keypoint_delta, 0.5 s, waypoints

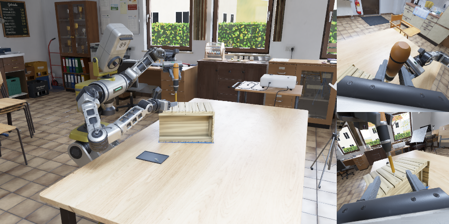R 4 409 1524, 58 11 80, 81 1 -59, 69. L 43 277 1565, 20 51 -84, -97 0 -24, 30. Base. Camera 662, 0 29 96, 100 0 0

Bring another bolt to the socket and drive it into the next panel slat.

R500500500500499501500499501 L500514501528503508471503494 B500500500
